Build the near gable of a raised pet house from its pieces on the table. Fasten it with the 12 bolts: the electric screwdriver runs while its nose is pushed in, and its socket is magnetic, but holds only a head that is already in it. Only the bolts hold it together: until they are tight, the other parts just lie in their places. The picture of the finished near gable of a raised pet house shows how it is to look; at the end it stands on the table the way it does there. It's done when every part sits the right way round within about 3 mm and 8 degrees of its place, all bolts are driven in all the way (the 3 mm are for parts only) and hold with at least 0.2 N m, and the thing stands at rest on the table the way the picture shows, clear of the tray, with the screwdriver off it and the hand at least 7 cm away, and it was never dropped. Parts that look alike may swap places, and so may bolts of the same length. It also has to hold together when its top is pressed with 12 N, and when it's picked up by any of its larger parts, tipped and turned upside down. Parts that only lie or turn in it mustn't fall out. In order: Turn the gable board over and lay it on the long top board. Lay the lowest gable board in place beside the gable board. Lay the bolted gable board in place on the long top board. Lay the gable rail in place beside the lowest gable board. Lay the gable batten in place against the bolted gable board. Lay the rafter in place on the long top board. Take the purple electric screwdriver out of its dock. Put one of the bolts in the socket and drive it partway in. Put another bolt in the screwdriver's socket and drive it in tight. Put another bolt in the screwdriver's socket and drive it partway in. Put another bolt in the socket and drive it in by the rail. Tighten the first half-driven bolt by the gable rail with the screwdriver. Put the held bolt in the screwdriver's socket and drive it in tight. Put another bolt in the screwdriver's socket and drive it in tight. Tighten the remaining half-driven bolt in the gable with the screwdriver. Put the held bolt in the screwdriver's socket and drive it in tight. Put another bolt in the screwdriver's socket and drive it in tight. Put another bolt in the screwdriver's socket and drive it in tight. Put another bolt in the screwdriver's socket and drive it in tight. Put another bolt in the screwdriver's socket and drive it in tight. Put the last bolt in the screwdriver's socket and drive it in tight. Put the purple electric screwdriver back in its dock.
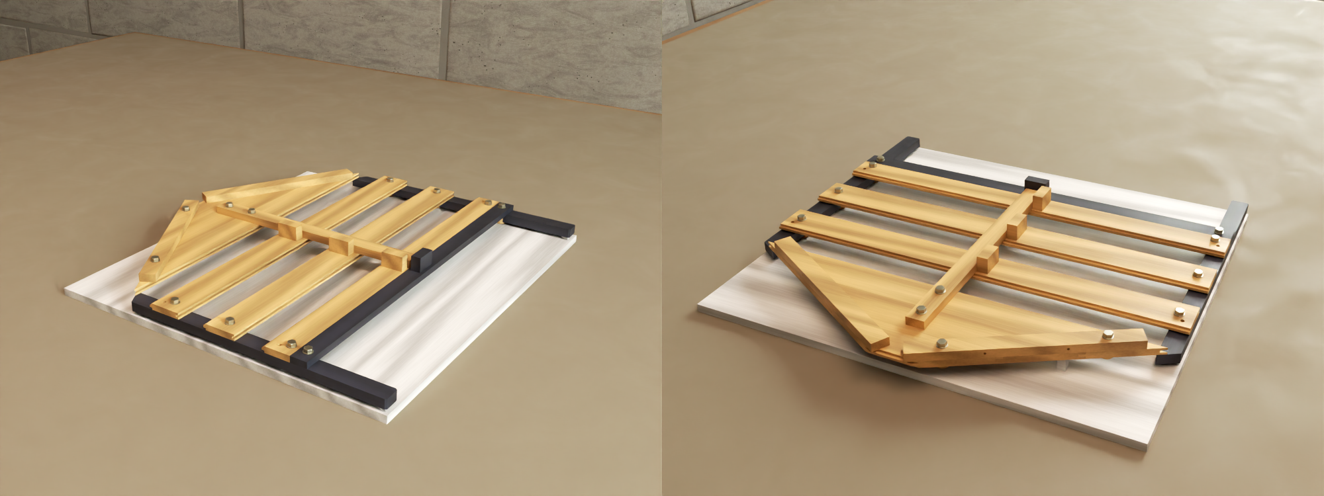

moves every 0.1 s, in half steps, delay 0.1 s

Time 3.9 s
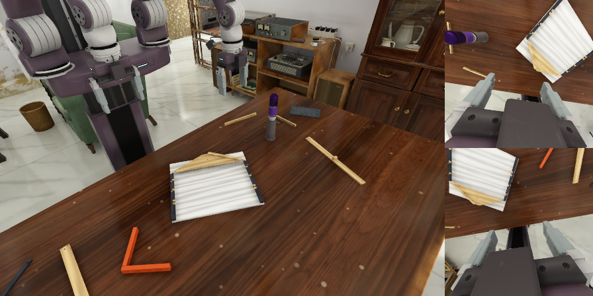C539 R426577401500600500427500432094e390463420 L505590447500600499428500431094e471477471

R498498501 L498498501
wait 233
R497504492500500500460 L505494504500498500500
R495516471499500498460 L522482513500492500500
R494530449500500497474 L543470523500488500500
R492540430 L560460532500484500500
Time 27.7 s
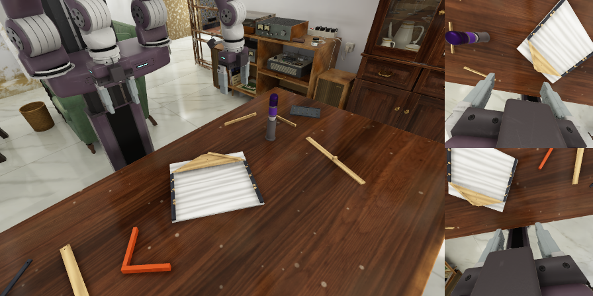C539 R425580397500600500427501432054e392465416 L509588449500600499431499428094e473476473

R487546420499500498500 L566454538502480499500
R480550417498502497500 L565456543502480499500
R473550418 L556462540502482499500
R464548417496500498500 L539470531499486498500
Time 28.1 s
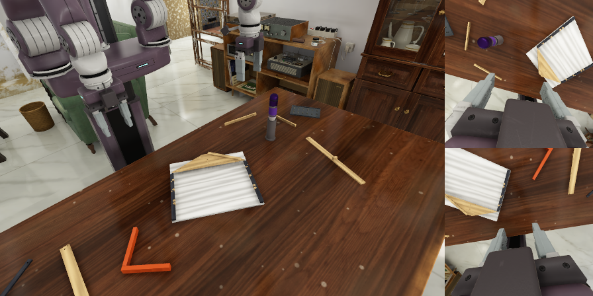C539 R423590380502600501426502432053e396473401 L523579457500600499441499419094e476475479

R460546417495500496500 L523482520499492498500
R457548420 L511488512502496499500
R454548419496500498500 L505492506
R449546420 L501496504
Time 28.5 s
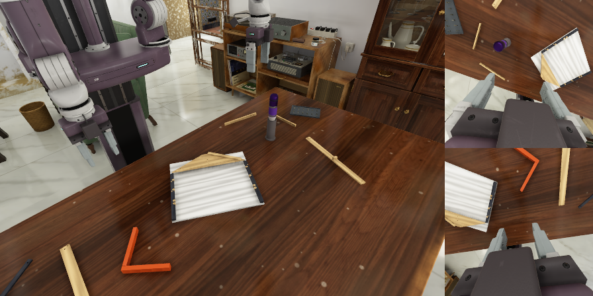C539 R414601363504600500426503432053e393482387 L528576460501600499446500416094e477475481

R445544424494502499500
R438544429494502499500
R434542432
R432542436494500499500
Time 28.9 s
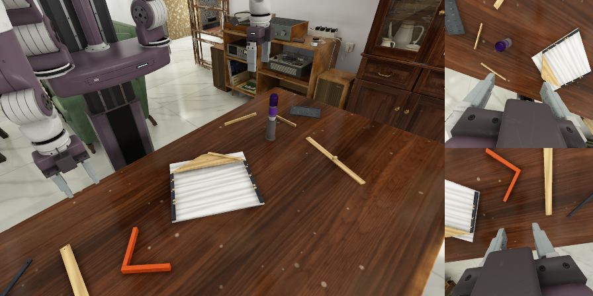C539 R403610347505600498426502433053e385492375 L528576461501600499446500416094e477475481

R430542440 L498498501
R429542446
R436536456496502501500
R450526470
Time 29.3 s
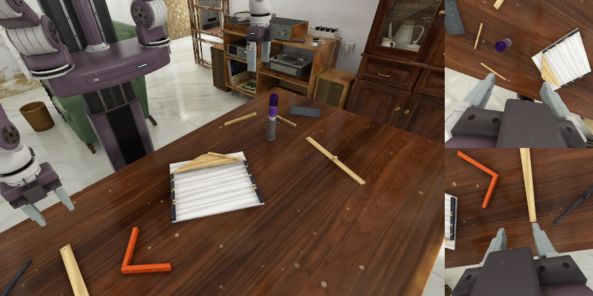C539 R388620335505600497426502433053e376501367 L528575461501600499446500416094e477475481

R467514483
R480506490
R489502496
R494500499
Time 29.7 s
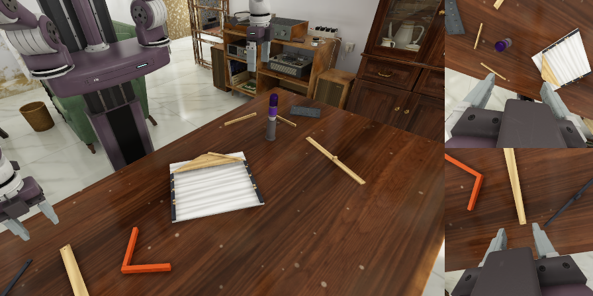C539 R382623331505600496425501433053e373504365 L528575461501600499446500416094e477475481

hold
hold
R498498501
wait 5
R498504501 L498504501
R498516501 L498516501e502518499
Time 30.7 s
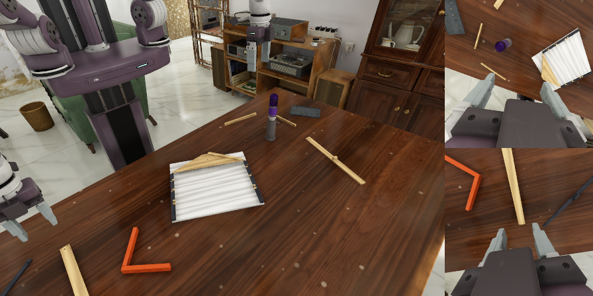C539 R381623331505600495425500433053e373504365 L528576461501600499446500416094e477475481

R498532501 L500532503e500536500
R500546503 L500544503e498550501
R501552502e500554500 L498552501e498558501
R500558503e500560500 L498560501e500562500
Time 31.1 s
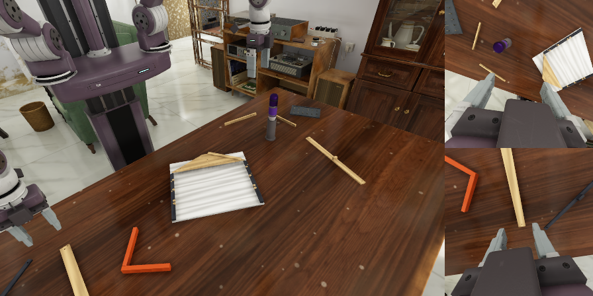C539 R381632331505600495425500433053e373514365 L528584461501600499446500416094e477485481

R498558501e500562500 L500560503e500562500
R498556501 L500556503e500558500
R498546501 L498546501e500550500
R500534503 L498532501
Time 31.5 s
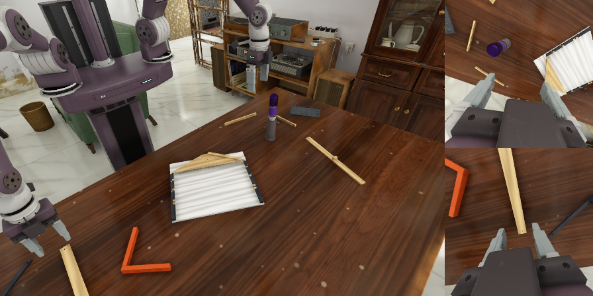C539 R381644331505600495425501433053e373526365 L528597461501600499446500416094e477497481

R498516501 L498518501e500520500
hold
R500500503
hold
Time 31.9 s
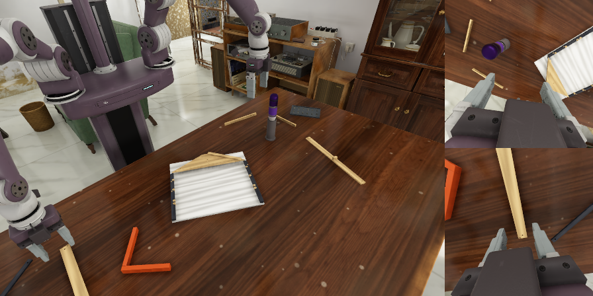C539 R381648331505600495425500433053e373528365 L528600460501600499446500416094e477500481

hold
hold
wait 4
L500498503
hold
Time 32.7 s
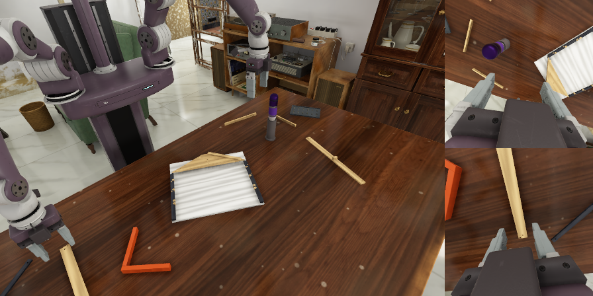C539 R382648331505600495425500433053e373528365 L528600461501600499446500416094e477500481

hold
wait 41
R498498501499500498491
R504508495
R515524484500498500500
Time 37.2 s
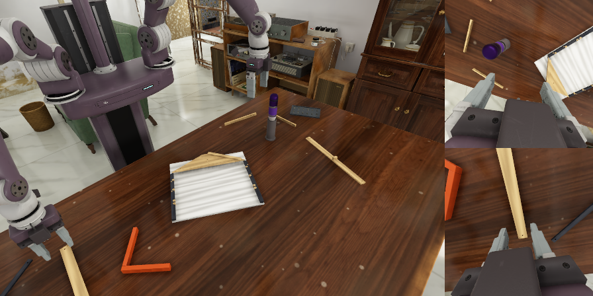C539 R382649331506600495425501433044e373529365 L528600461501600499446500416094e477500481

R523542475
R527552469
R522550476497498500500
R510540487
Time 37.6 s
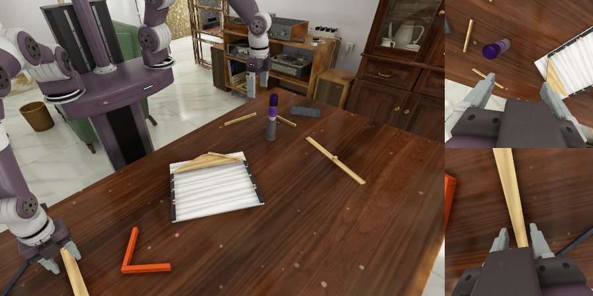C539 R387659325505600495426501432044e376541361 L529600460501600499446500416094e477500481

R503524498
R501510502
hold
hold
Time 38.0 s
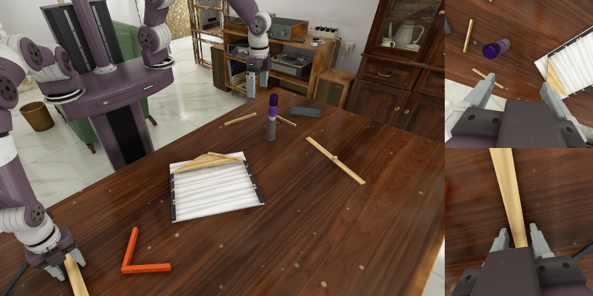C539 R387663324505600494426500432044e377544361 L528600461501600499446500416094e477500481

R498498501500500500460
R498498501500500500460
R498498501500500500467
hold
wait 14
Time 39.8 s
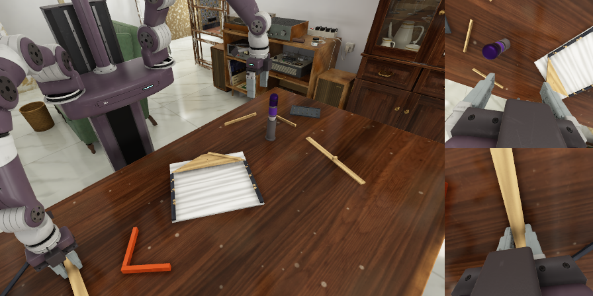C539 R387663324505600495427500432026e377544361 L528600461501600499446500416094e477500481

R501488502
R502462503500498500500
R512440506500488500500
R534430515500470503500
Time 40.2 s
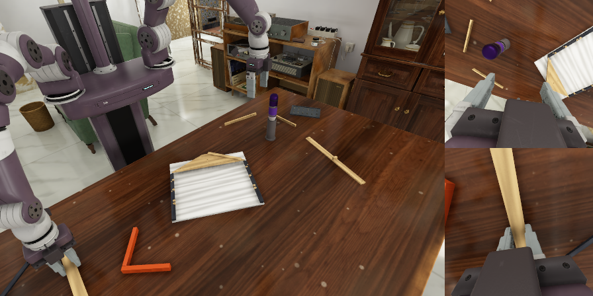C539 R388656324505600494429500430026e377538362 L528600460501600499446500416094e477500481

R553436523501454504500
R563450530501442504500
R568460534502436503500
R568464536502436503500
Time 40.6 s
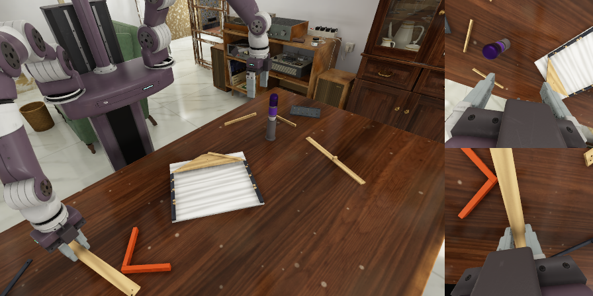C539 R401645330504600496462498407026e386529367 L529600461501600499446500416094e477500481

R565466539501436502500
R563468540501436502500
R563466543501436502500
R559466545500436503500
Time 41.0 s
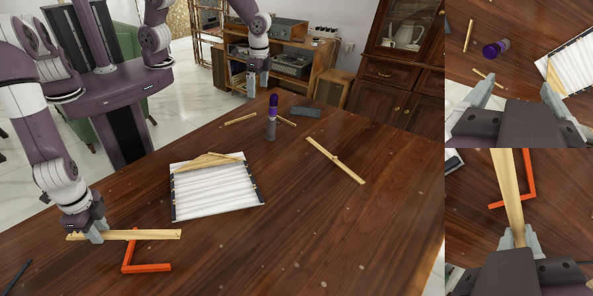C539 R415638338503600499509498400026e394523374 L528600461501600499446500416094e477500481

R558466549500438503500
R556466550502438503500
R547470545502444503500
R531478531503460500500
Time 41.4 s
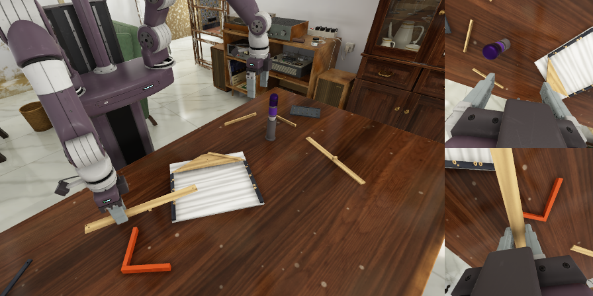C539 R427631348500600500552500415026e401518382 L529600461501600499446500416094e477500481

R519486518502474499500
R509492508502486499500
R502494503500494500500
R501496502500498500500
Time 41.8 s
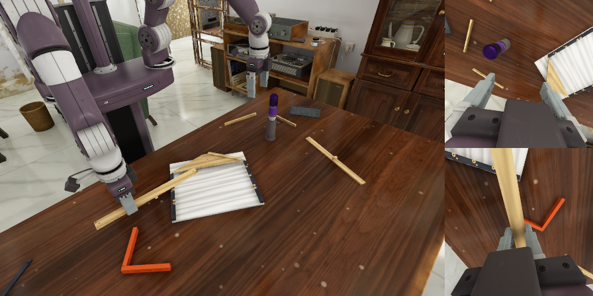C539 R430629350501600501563500422026e403517383 L529600461501600499446500416094e477500481

R500498503500498500500
R498498501
hold
hold
hold
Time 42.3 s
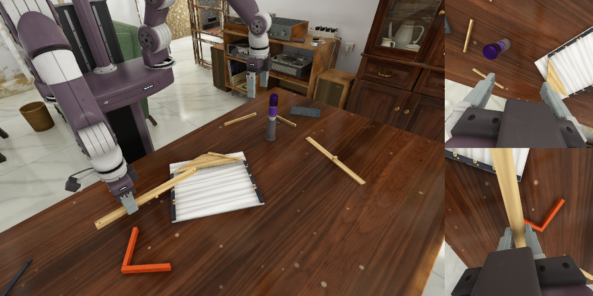C539 R431629350501600501563500423026e403516384 L529600461501600499446500416094e477500481

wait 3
B500501498
B501508490
B502520477
B503533462
